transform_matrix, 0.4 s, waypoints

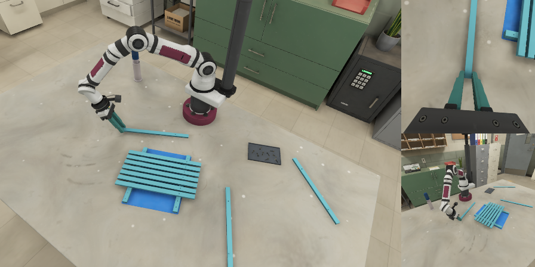R 314 -220 20, -21 37 -90, 87 50 1, 17. Camera 809 436 902, -59 -30 -75, -54 84 9
matrix: -0.454 0.866 -0.211 0.314 0.780 0.501 0.375 -0.220 0.430 0.006 -0.903 0.020; gripper: 0.017

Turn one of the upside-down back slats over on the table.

matrix: -0.456 0.866 -0.207 0.315 0.782 0.500 0.371 -0.221 0.425 0.007 -0.905 0.016; gripper: 0.016
